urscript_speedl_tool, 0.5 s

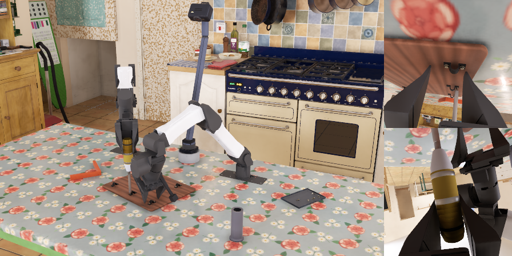R -248 648 1655, 12 48 -87, 99 0 14, 36. L -159 816 1595, -28 85 44, -83 2 -56, 56. Camera 1600, 0 32 95, 100 1 0

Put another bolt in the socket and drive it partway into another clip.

speedl(in_tool([0.006, 0.000, 0.005, 0.00, 0.02, 0.00]), a=5) # right
rq_move(166) # right
speedl(in_tool([0.000, 0.000, 0.000, 0.00, 0.00, 0.00]), a=5) # left
rq_move(65) # left
